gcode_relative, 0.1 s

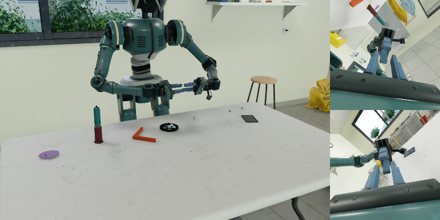R 391 80 994, 0 100 0, 84 0 -54, 28. L 390 107 994, 0 -100 0, 55 0 84, 30. Base. Camera 1935 -759 1491, -85 40 -34, 43 90 1

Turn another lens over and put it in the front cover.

T1 G91 G1 X-0.5 Y-8.4 Z-0.1
T2 G91 G1 X0.3 Y6.0 Z-1.0 A0.5 B-0.6 C0.0 S30.1
